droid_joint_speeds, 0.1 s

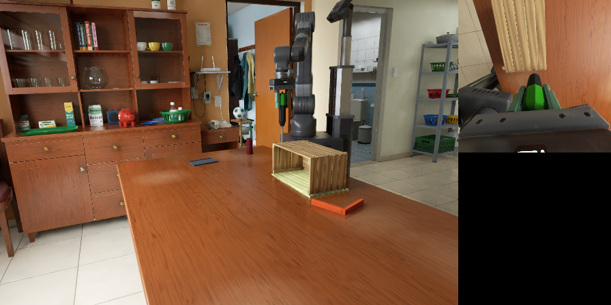R joints -66 15 96 0 69 -39, 271 324 1090, 0 0 -100, 97 26 0, 35. Torso joints 484. Base. Camera 626 1699 1210, -7 -97 -23, -100 8 -3

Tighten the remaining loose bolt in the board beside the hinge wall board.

[0.00, -0.01, 0.02, 0.00, -0.02, 0.00, 1.00, 0.000, 0.000, 0.000, 0.00]
